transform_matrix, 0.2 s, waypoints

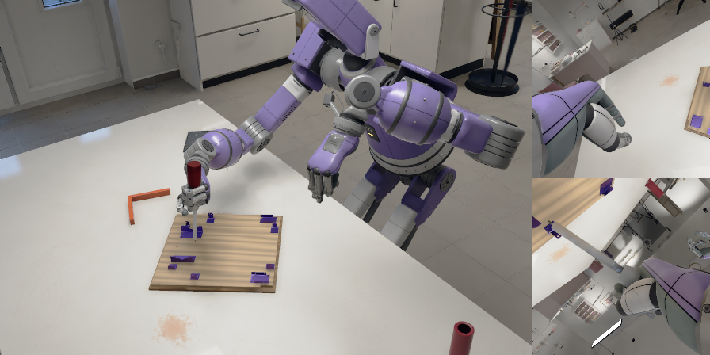R 694 30 208, 94 33 4, -32 94 -11, 0, tips 35 64 102, 20 38 67, 5 38 66, -10 36 60. L 471 331 319, 0 0 -100, -97 -25 0, 5, tips 15 -32 124, 15 -62 125, 7 -44 74, -10 -41 66. Base. Camera 1052 1083 983, -43 -72 -55, -84 54 -6
right matrix: 0.073 -0.323 0.944 0.694 -0.089 0.940 0.328 0.030 -0.993 -0.108 0.040 0.208; gripper: 0.000; thumb: 0.035 0.064 0.102; index: 0.020 0.038 0.067; middle: 0.005 0.038 0.066; ring: -0.010 0.036 0.060
left matrix: 0.255 -0.967 -0.001 0.471 -0.967 -0.255 0.001 0.331 -0.001 0.000 -1.000 0.319; gripper: 0.005; thumb: 0.015 -0.032 0.124; index: 0.015 -0.062 0.125; middle: 0.007 -0.044 0.074; ring: -0.010 -0.041 0.066
base: 0.000 0.000 0.000

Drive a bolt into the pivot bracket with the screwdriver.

right matrix: 0.003 -0.352 0.936 0.721 -0.064 0.934 0.352 0.069 -0.998 -0.061 -0.020 0.196; thumb: 0.034 0.064 0.102; index: 0.021 0.044 0.059; middle: 0.005 0.046 0.060; ring: -0.010 0.044 0.054
left matrix: 0.254 -0.967 -0.001 0.471 -0.967 -0.254 0.000 0.331 0.000 0.001 -1.000 0.319
